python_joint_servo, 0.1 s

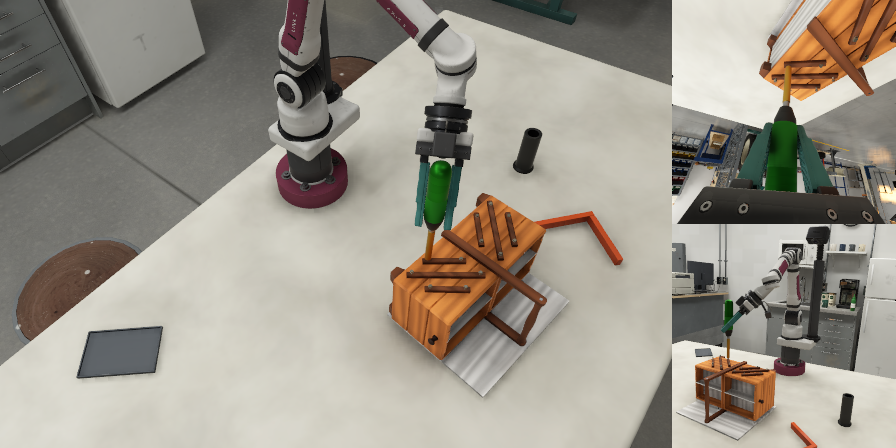R joints -2 8 113 -68 60 79, 404 -135 285, 31 -60 -74, 88 47 -1, 32. Camera 645 -603 921, -44 45 -78, 77 64 -6
arm.servo_j([-0.031, 0.146, 1.968, -1.180, 1.040, 1.382])
arm.gripper.move(0.032)

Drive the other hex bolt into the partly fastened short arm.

arm.servo_j([-0.030, 0.149, 1.973, -1.185, 1.032, 1.396])
arm.gripper.move(0.001)
